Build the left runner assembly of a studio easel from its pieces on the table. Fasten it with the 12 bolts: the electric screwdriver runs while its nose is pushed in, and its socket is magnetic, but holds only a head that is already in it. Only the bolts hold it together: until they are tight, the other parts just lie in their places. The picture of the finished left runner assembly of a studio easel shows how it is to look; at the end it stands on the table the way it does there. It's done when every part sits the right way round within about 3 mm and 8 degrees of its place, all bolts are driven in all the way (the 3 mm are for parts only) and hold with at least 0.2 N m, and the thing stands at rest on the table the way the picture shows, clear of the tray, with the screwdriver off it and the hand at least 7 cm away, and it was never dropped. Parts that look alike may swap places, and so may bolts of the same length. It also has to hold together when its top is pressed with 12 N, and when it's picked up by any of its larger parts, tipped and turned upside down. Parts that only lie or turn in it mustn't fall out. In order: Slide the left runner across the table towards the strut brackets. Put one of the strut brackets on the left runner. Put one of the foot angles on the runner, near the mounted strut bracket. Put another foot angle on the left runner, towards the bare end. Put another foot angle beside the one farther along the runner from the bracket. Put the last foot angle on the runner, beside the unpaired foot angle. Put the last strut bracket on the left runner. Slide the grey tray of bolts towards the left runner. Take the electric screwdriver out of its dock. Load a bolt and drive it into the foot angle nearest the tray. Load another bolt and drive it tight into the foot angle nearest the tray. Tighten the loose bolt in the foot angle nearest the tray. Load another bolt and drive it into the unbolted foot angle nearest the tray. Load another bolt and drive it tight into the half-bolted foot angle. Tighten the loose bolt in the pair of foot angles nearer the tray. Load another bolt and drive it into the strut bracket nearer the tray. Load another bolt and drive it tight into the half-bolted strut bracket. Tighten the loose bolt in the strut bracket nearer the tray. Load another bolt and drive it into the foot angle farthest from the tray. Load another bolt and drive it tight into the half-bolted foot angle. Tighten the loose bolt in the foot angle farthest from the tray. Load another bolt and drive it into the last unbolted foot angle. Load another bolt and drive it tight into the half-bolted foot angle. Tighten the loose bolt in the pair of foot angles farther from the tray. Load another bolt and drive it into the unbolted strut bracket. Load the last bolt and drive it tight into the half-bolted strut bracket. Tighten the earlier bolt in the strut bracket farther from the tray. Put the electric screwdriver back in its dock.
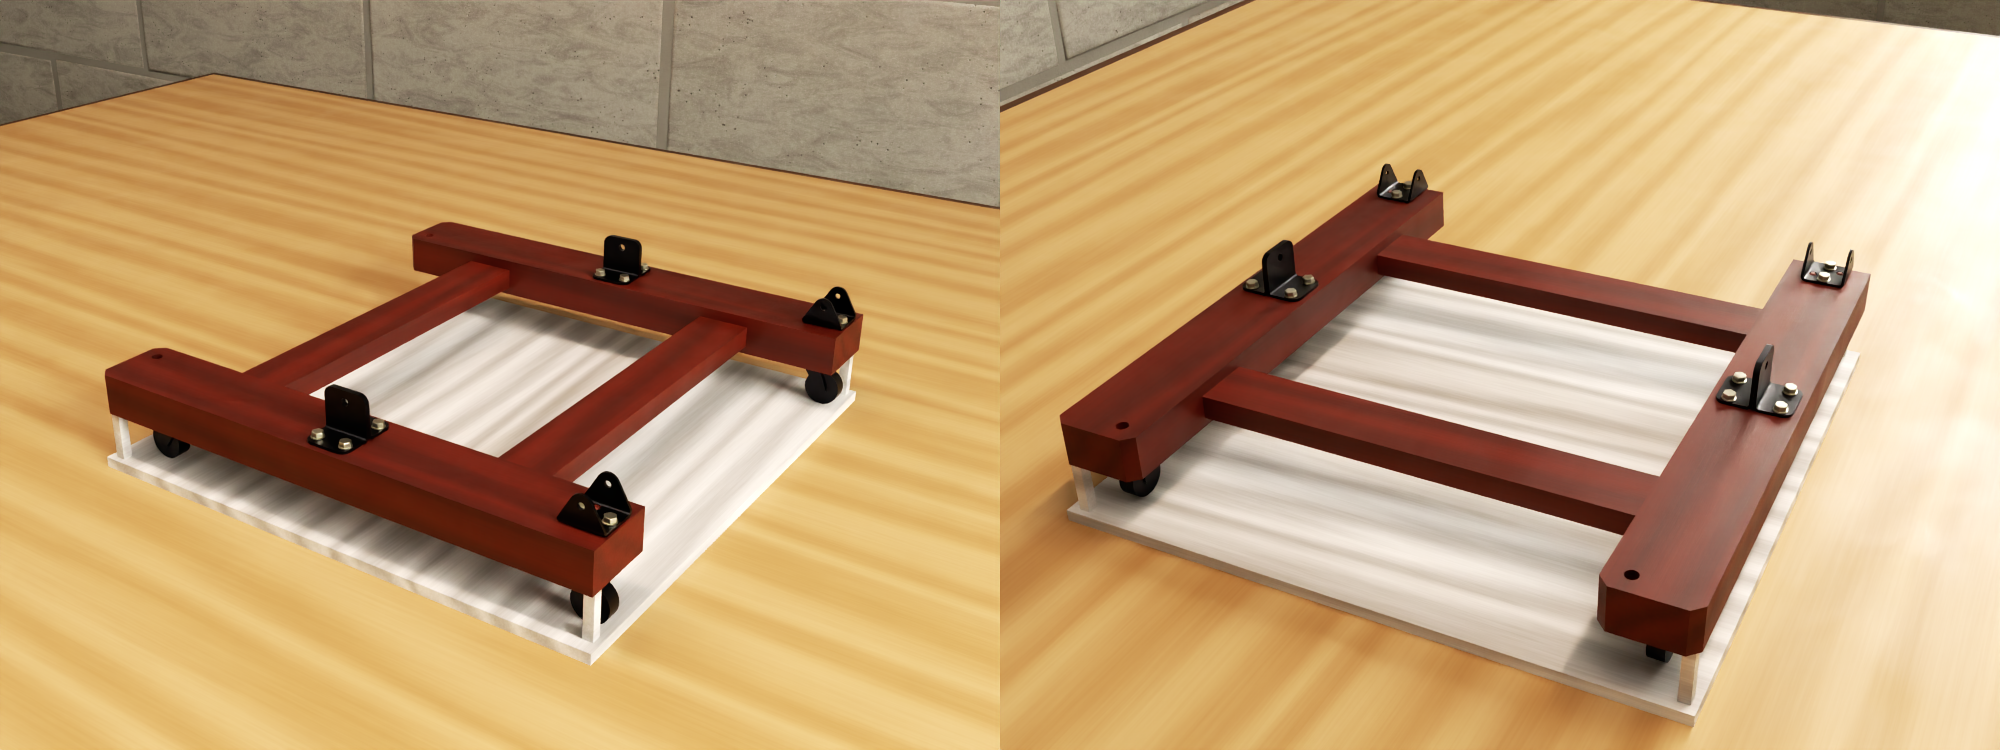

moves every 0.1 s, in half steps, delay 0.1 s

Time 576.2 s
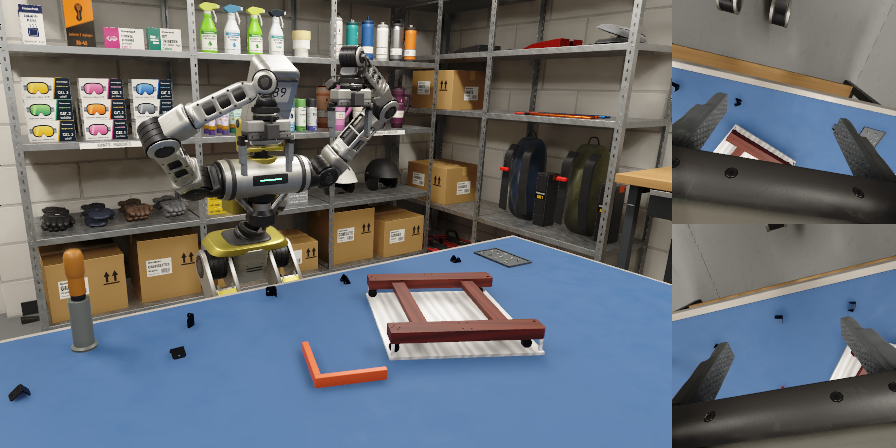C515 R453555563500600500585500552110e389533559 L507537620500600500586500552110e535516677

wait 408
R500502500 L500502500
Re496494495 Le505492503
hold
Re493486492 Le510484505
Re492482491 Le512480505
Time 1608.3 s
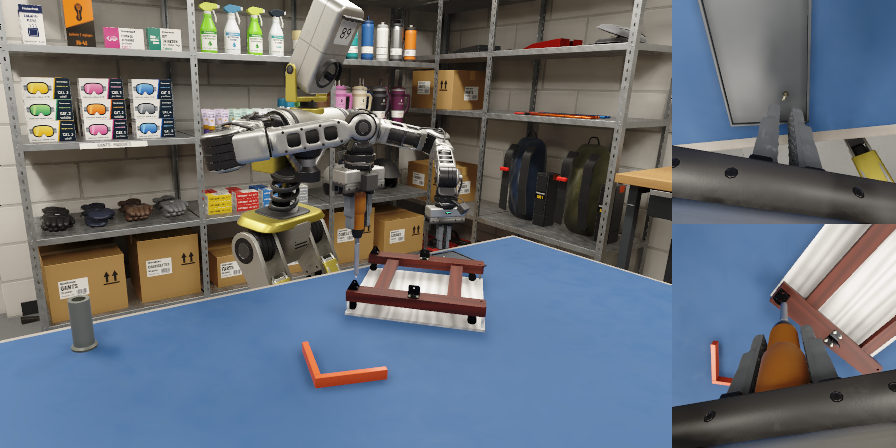C515 R508577520500600500579500561035e437535514 L579621618500600500402500481010e583548688

R500516503 L501512502501512502500
R500524500 L500520500501516502500
R502524499 L500524500500514500500
R501518502 L502524499500510500500
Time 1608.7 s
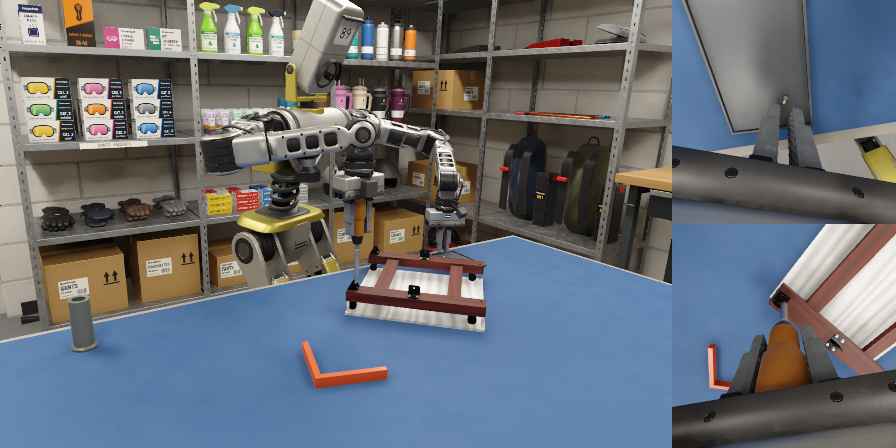C515 R508582520500600500579500561035e437536514 L579624619500600501401500490010e583549688

R501512502 L502518499500508500500
R498510501 L500512500
R498508501
R498506501
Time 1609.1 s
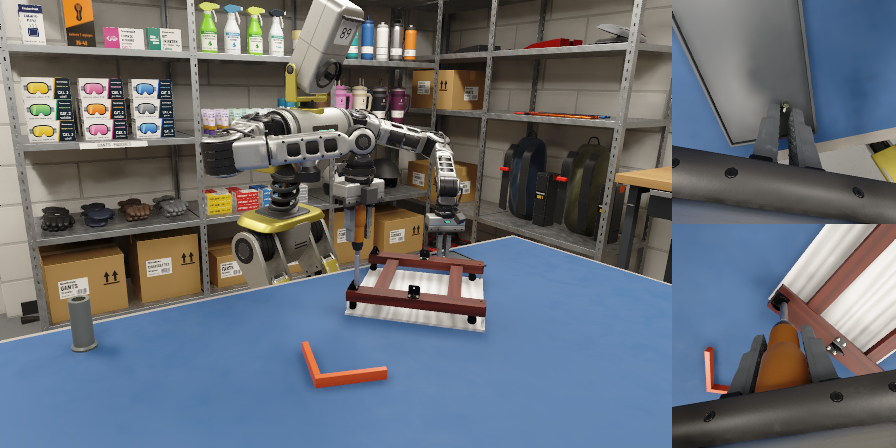C515 R508585520501600500579499561035e437537514 L580628618500600501400500495010e582550687

R500504500501500502500 L501502502500500500496
R498504501
R498506501 L500502500500500500497
hold
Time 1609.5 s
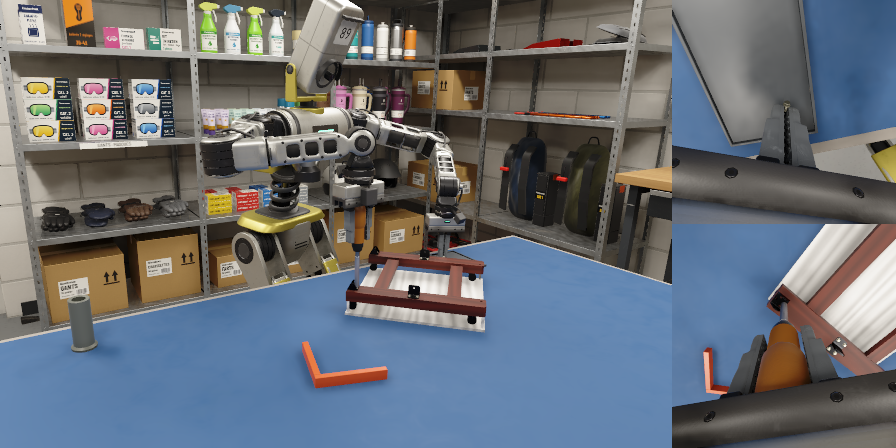C515 R508585520501600500579499561035e436538514 L580628619500600500400500495002e582550687

R498508501
R498508501
R498508501
R498508501
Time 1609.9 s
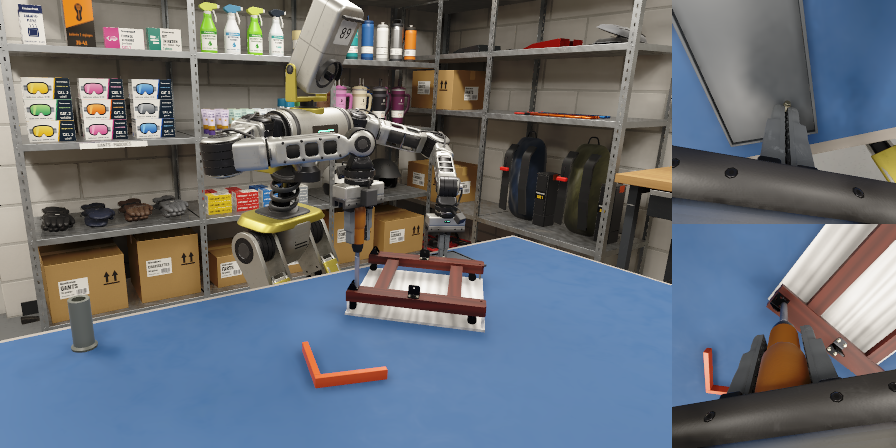C515 R508585520501600500579499561035e436538514 L580628619500600500400500495001e582550687

hold
R498508501
hold
hold
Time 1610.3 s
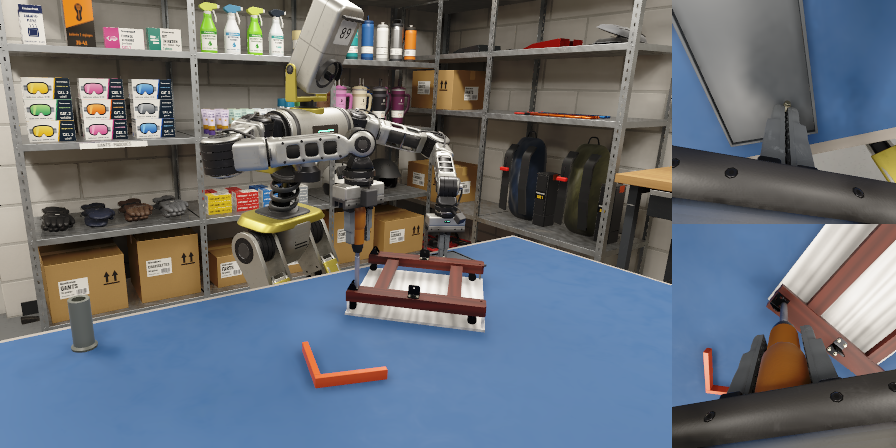C515 R508586520501600500579499561035e436538514 L580628619500600500400500495001e582550687

hold
hold
hold
hold
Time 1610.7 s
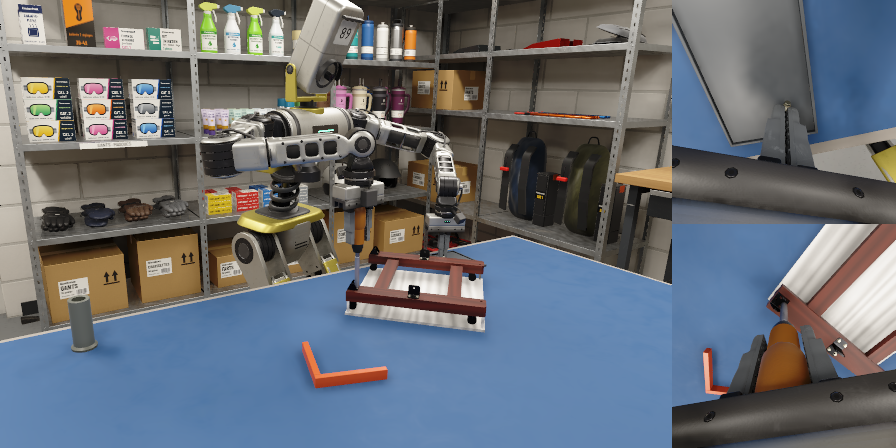C515 R508586520501600500579499561035e436538514 L580628619500600500400500495001e582550687

hold
R498510501
hold
hold
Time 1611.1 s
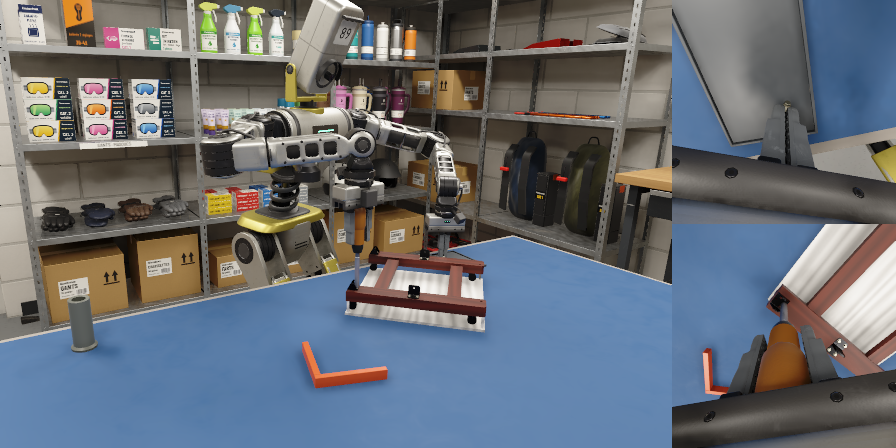C515 R508586520501600500579499561035e436538514 L580628619500600500400500495001e582550687

hold
hold
hold
R498508501
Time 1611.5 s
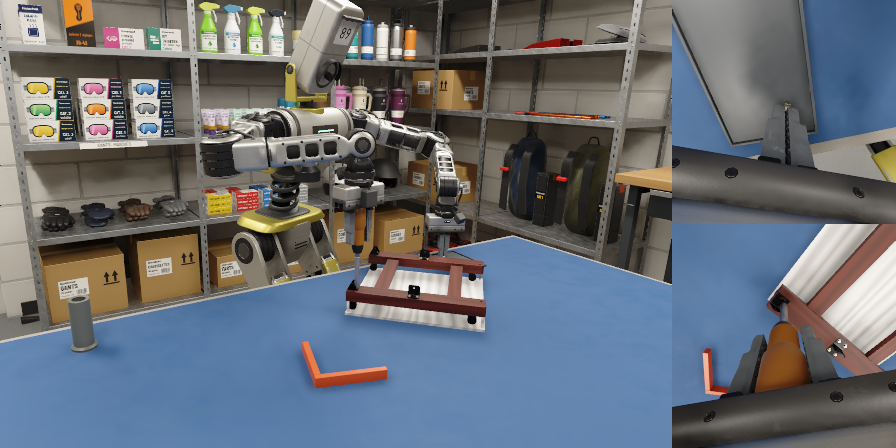C515 R508586520501600500579499561035e436538514 L580628619500600500400500495001e582550687

hold
hold
hold
R498504501
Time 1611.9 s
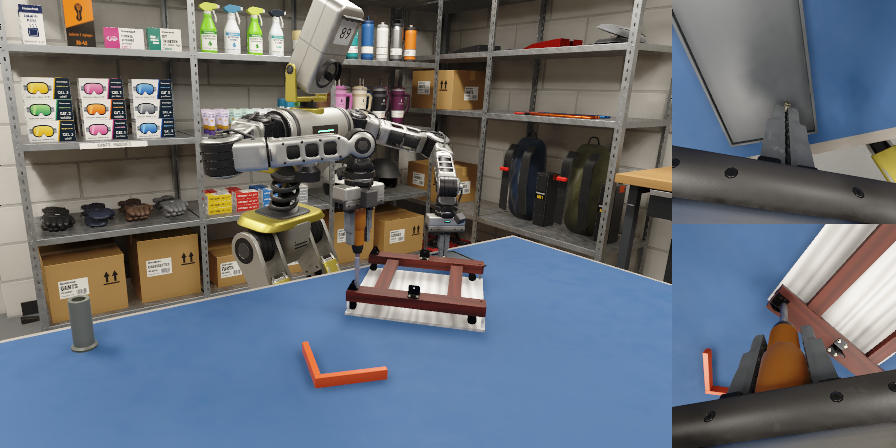C515 R508586520501600500579499561035e436538514 L580628619500600500400500495001e582551687

R498502501
R500500503
R500500503
hold
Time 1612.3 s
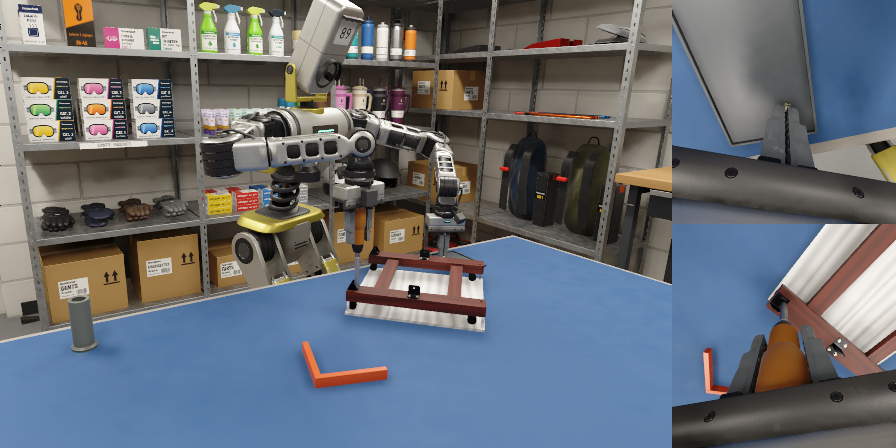C515 R509586520501600500579500561035e437538514 L580628618500600501400500495001e582551687

hold
hold
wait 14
L500498500
L500492500
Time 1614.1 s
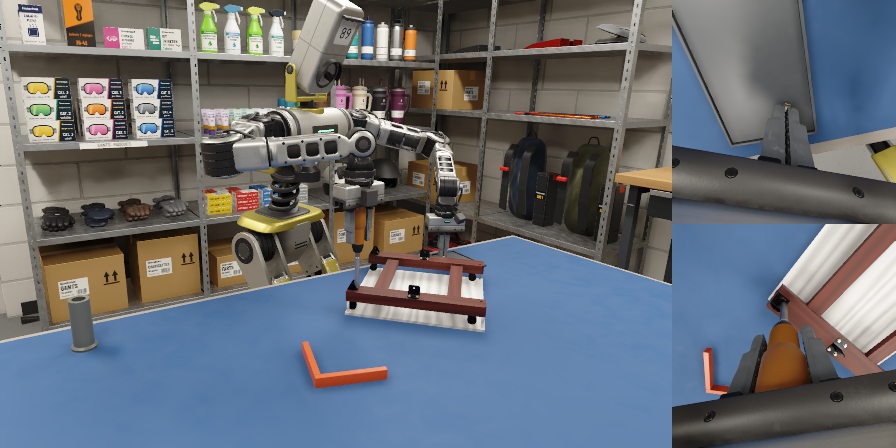C515 R509586520501600499579500561035e437538514 L580628618500600501400500495001e582550687

L502482499500496500500
L500470497500486500500e504482502
L499468496500472500500
L495472494500454500500
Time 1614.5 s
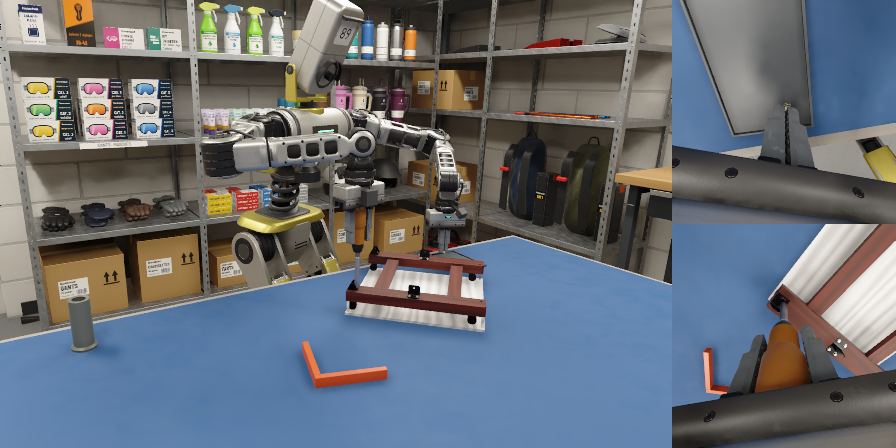C515 R509586520501600499579500561035e437538514 L580623618500600500401500487001e583548687

L494480490500438500500
L491488487500426500500
L488494486500420500500
L489496488500418500500
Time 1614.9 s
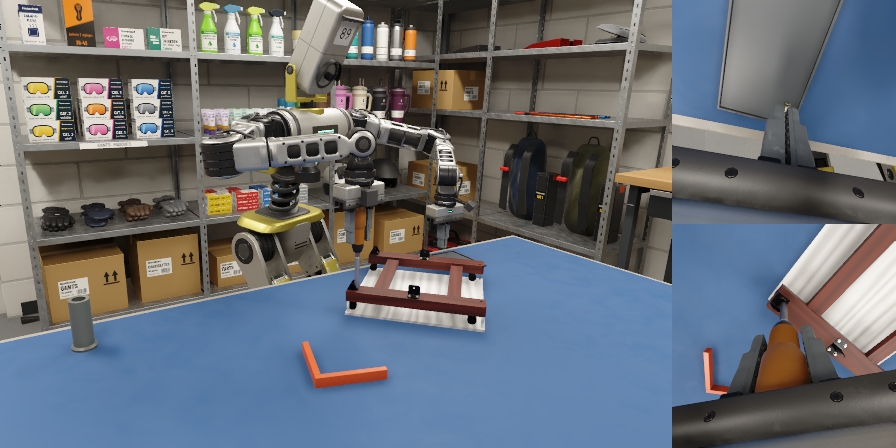C515 R509586520500600499579500561035e437538514 L578619616500600500419500441001e583548686

L491496487500416500500e501504489
L491494487500416500500
L491494487500416500500
L489494488500416500500
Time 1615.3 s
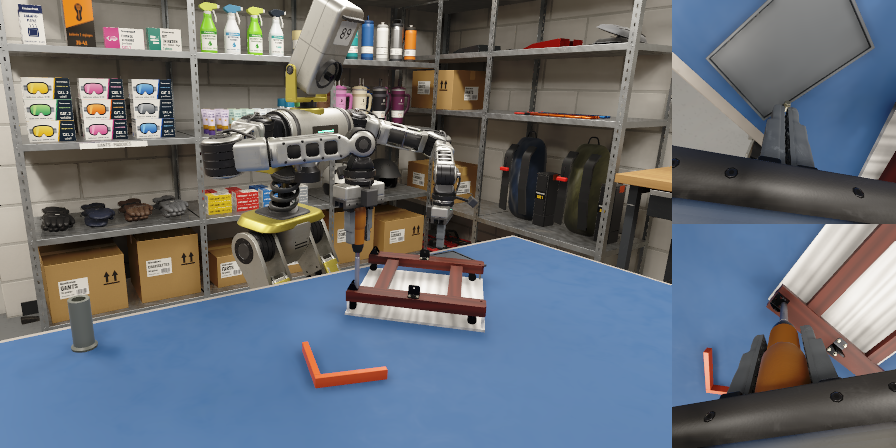C515 R509586520501600500579500561035e437538514 L576618613500600500470500404001e583550684

L489494488500416500500
L488494489500416500500e501504489
Re500494500 L489494488500416500500
L489496488500416500500
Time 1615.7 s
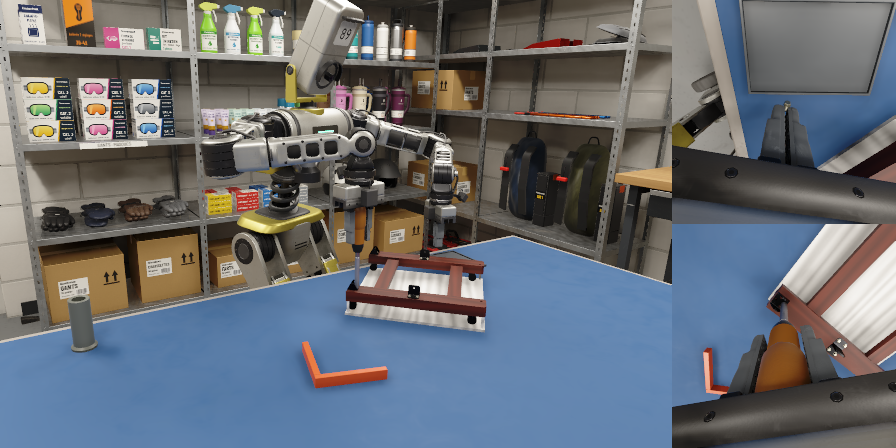C515 R509586520500600499579500561035e437538514 L573617610500600500534500406001e583551681

R498500501 L488496489500416500500
R498496501 L489496491500416500500
R500490500 L491494489500416500500
R500482500 L489494488500416500500
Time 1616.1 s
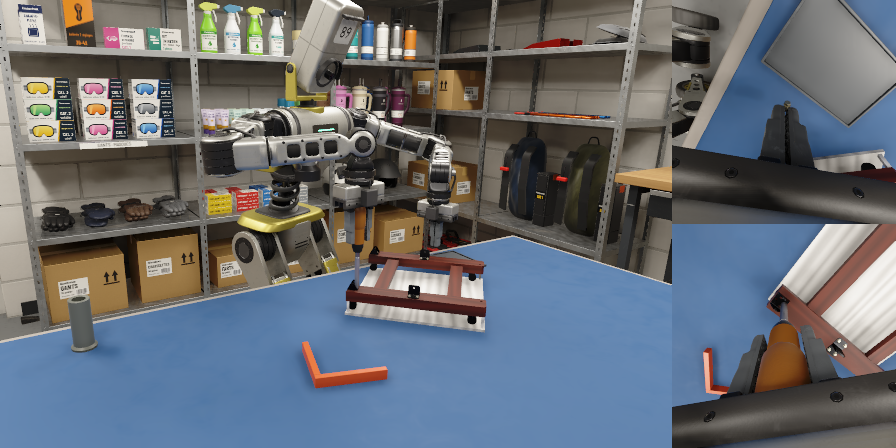C515 R509586520500600500579500561035e437537514 L571615608500600500584500445001e582553679

R501470502 L488494489500416500500
R504466505 L489494491504418502500
R509466513 L489494491510418502500
R519466531 L486494493518420505500e500504463
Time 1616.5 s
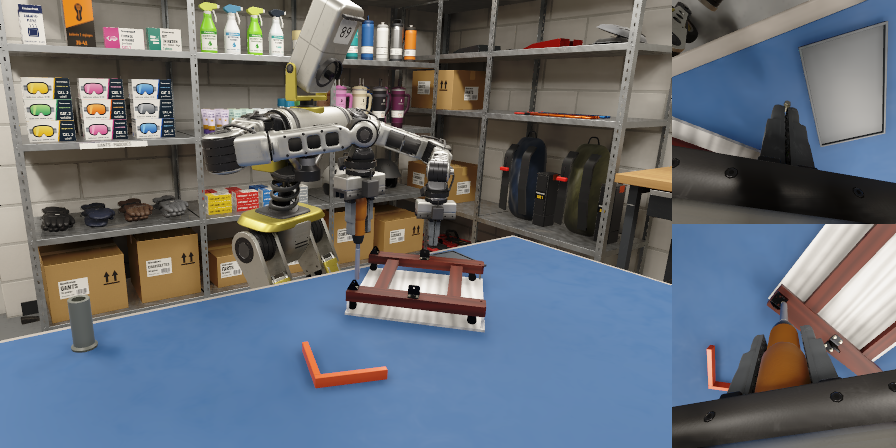C515 R509580521500600501579500561035e438536514 L569614605499600502600501506001e581556676

R531470550 L483494496526424512500
R541478565e557488501 L483494496531428518500
R547486578 L482492497533430522500
R552492584 L479492497532434528500
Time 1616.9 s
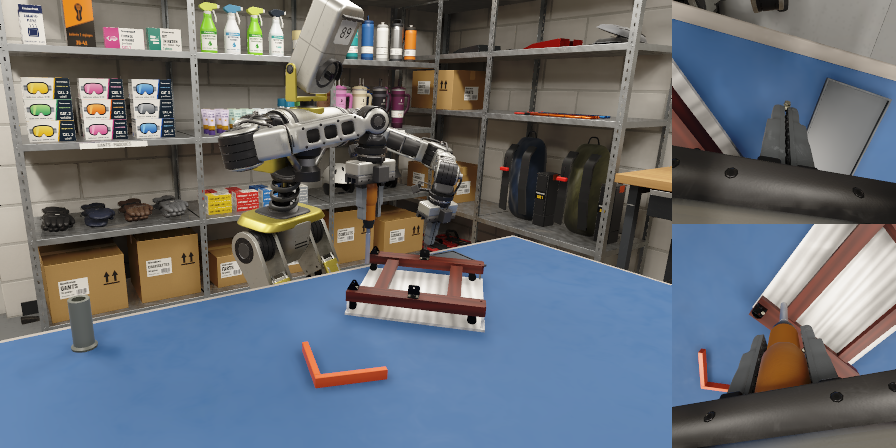C515 R517574533500600500579500561035e447534514 L565612604483597519580502560001e580557667

R552492584 L478492496529436533500
R551492583 L479490492524436537500
R552492584e580488525 L480490489520436541500
R554492586 L480490486514438543500e496526520
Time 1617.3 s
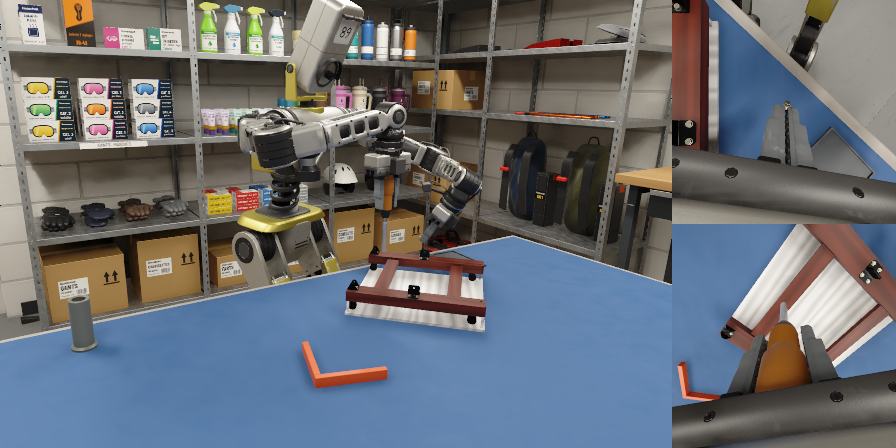C515 R528573552500600501579500561035e464533517 L560610603448583522541502591001e578561662

R555492587e582488540 L480488483507438544500
R553490589 L483486480503438546500
R552484587 L486484478497436545500
R551488586 L486488478491436545500
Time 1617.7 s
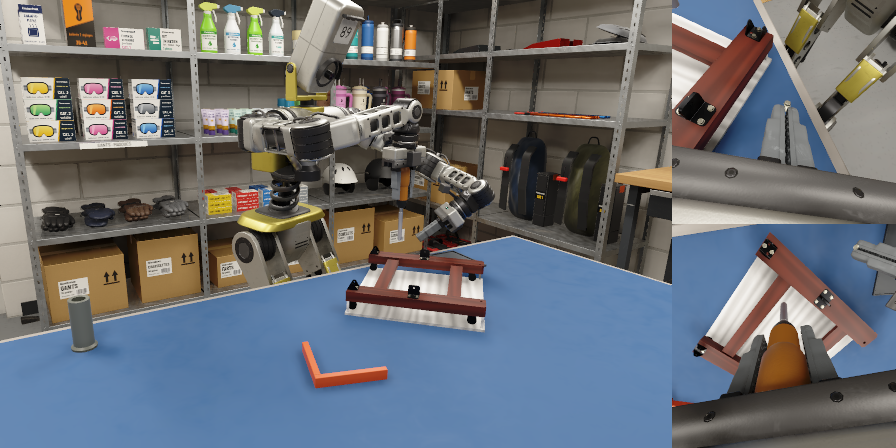C515 R540571572499600501579500561035e483530526 L556607599419558493493502600001e577566669

R551488580 L489486478489440542500
R546488574 L491486481486446539500
R538488562 L497488484487454530500
R527492543 L498492489489468520500
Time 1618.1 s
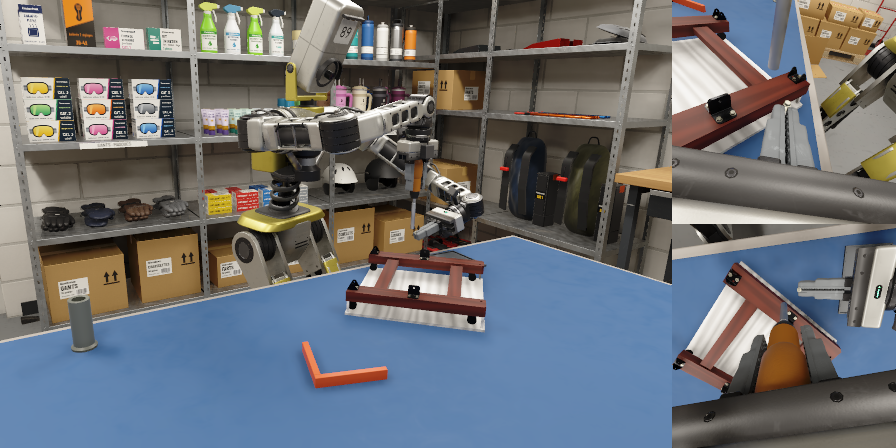C515 R551568589499600501579500561035e498528539 L554605594417530452450501587001e571575684

R515496524 L499494493494482511500
R505496509 L499498498498492504500
L500500500
hold
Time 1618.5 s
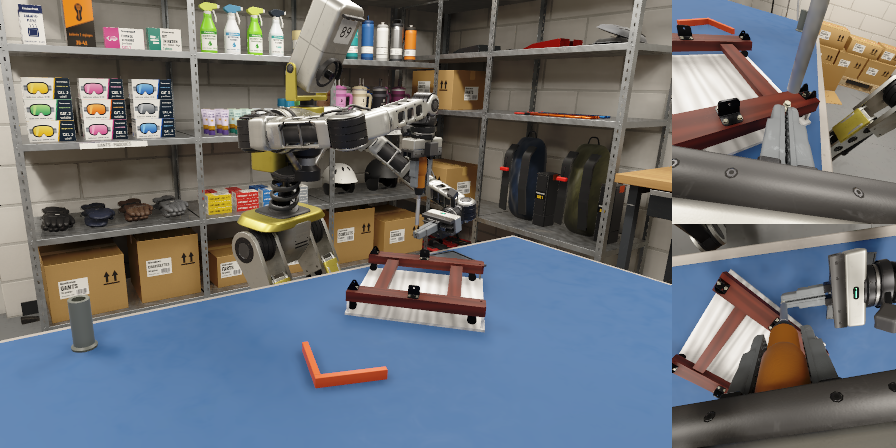C515 R554568593500600501579500561035e503526544 L554603593422522441439500580001e568578690

hold
L498500501500500500500
hold
L500500500
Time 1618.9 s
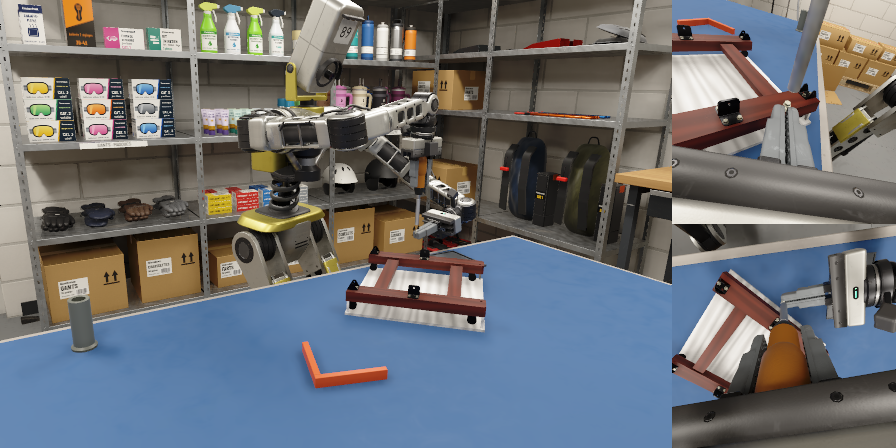C515 R554568593500600501579500561035e503526544 L554603593422522441439500580001e568578690

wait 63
R500504500
R499510498
R499514498
R499516498
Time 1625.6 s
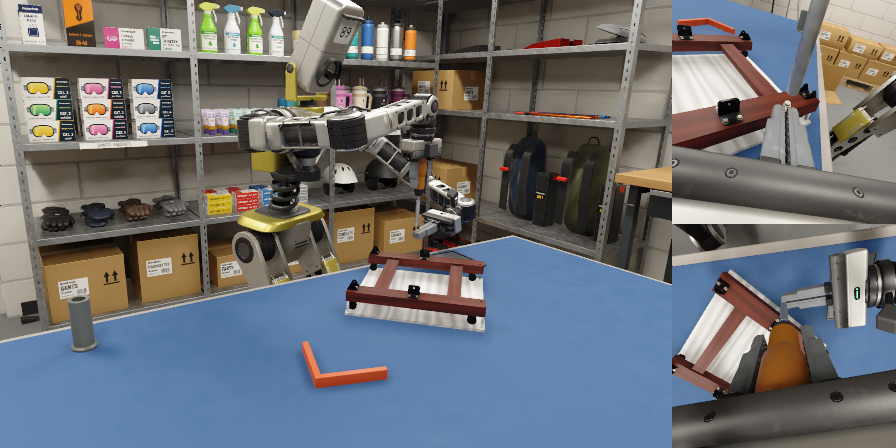C515 R554569593500600501579500561035e502527544 L554603593422522441439500580001e568578690

R499514498
R500510500
R500508500
R498506501
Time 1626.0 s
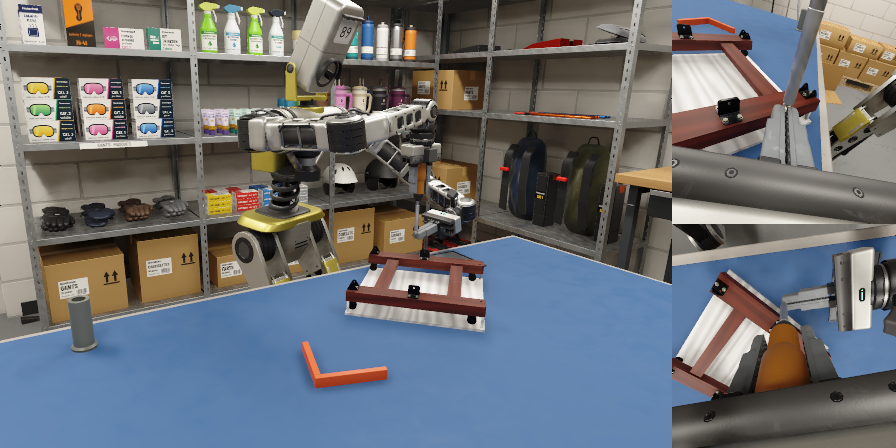C515 R554572593500600501579500561035e502529543 L554604593422522441440500580001e568578690

R498504501
R498506501
hold
R500506500
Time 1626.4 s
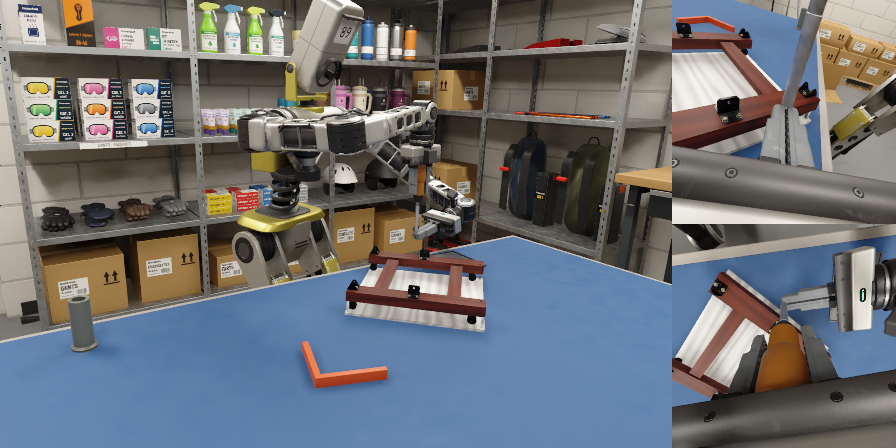C515 R554573593500600501579500561035e502529543 L554604593422523441440500580001e568578690

R500506500
R500508500
hold
R499510498
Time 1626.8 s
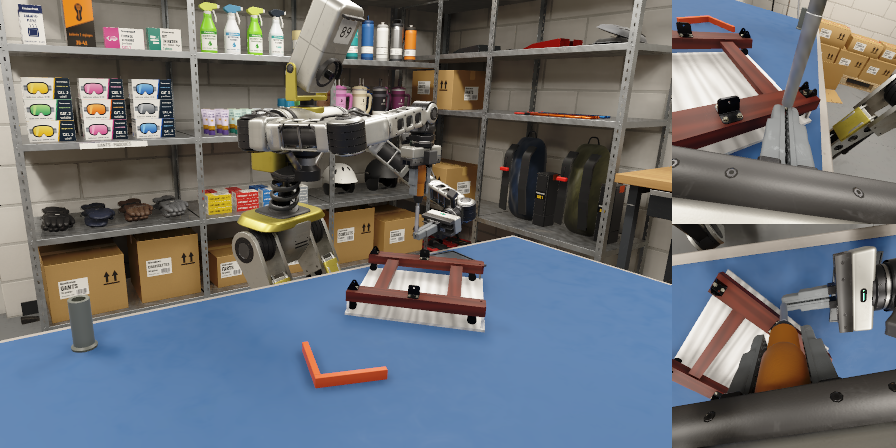C515 R554573593500600501579500561035e502529543 L554604593422523441440500580001e568578690

R499510498
R500510500
R498506501
R498502501
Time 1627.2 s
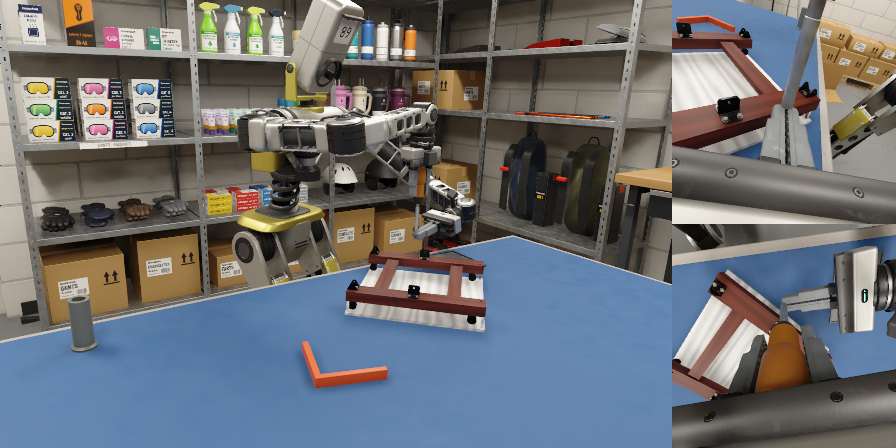C515 R554574593500600501579500561035e502530543 L554604593422523441440500580001e568578690

R500498500
R500496500
R500496500
hold
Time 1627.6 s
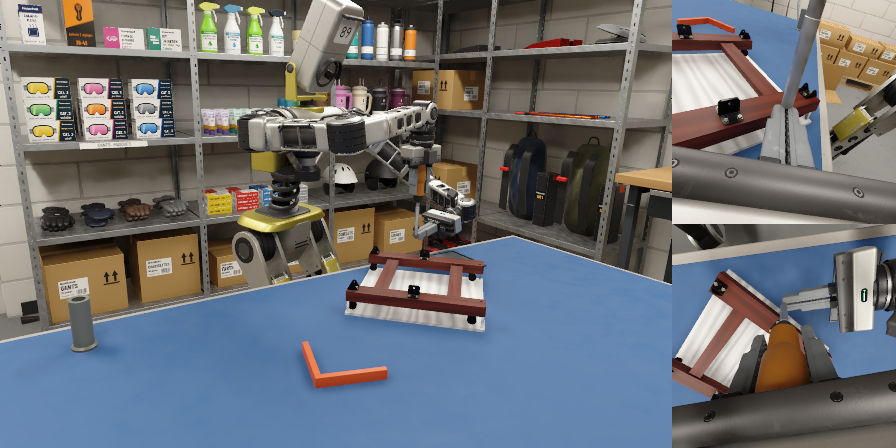C515 R554573593500600501579500561035e502529543 L554604593422522441440500580001e568578690

hold
hold
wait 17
L500498500498500501514
L500500500500500500508
